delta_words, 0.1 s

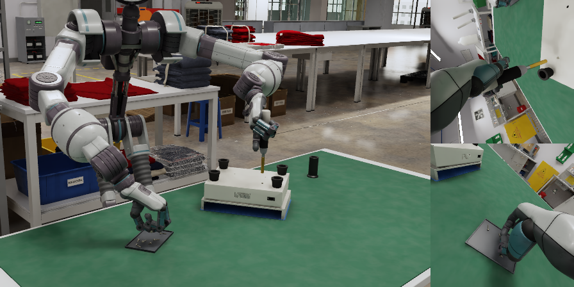R -175 686 1485, 1 100 5, 98 0 -19, 0, tips 24 50 133, 28 66 135, 9 54 85. L 237 430 1724, 80 44 -40, 51 -15 85, 0, tips 84 -118 98, 31 -55 103, 7 -54 92. Base. Camera 715, 1 26 97, 100 -3 0

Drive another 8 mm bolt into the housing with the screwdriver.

R left 1 up 3 near 3 tipaway 0 open 1t500502499i500500499m500500500 L up 1 tipaway 0t499500500i500501494m500499494 B500500500
